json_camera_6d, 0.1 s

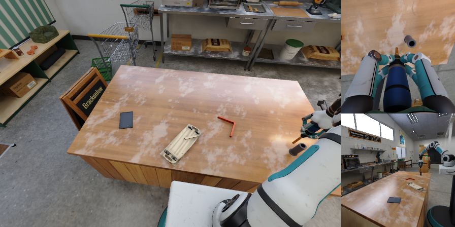R 712 96 765, 2 63 78, 34 72 -60, 28, tips 0 -26 145, 21 -8 145, 12 15 146, -13 16 146, -23 -8 146. Base. Camera 900, 0 -62 -78
{"arm": {"position": [0.712, 0.096, 0.765], "rotation": [0.939, -0.278, 0.200, 0.342, 0.724, -0.599], "gripper": 0.028, "thumb": [0.000, -0.026, 0.145], "index": [0.021, -0.008, 0.145], "middle": [0.012, 0.015, 0.146], "ring": [-0.013, 0.016, 0.146], "little": [-0.023, -0.008, 0.146]}, "base": [0.000, 0.000, 0.000]}

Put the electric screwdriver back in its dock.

{"arm": {"position": [0.759, 0.099, 0.760], "rotation": [0.964, -0.222, 0.144, 0.263, 0.747, -0.611], "gripper": 0.013, "thumb": [-0.002, 0.005, 0.125], "index": [-0.015, 0.003, 0.117], "middle": [-0.010, -0.015, 0.117], "ring": [0.008, -0.017, 0.116], "little": [0.017, 0.000, 0.115]}, "base": [0.000, 0.000, 0.000]}
